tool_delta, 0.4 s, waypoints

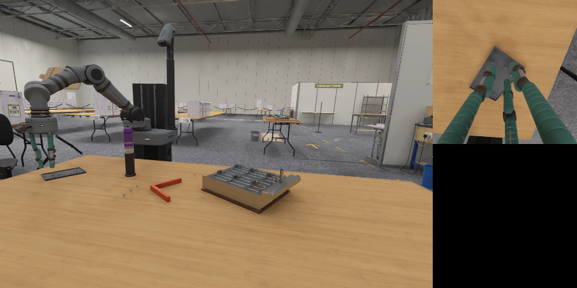R -709 269 844, 2 100 -1, -81 2 -58, 34. Base. Camera 1086, 0 19 98, 100 -2 0

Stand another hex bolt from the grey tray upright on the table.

R496503518498498503500
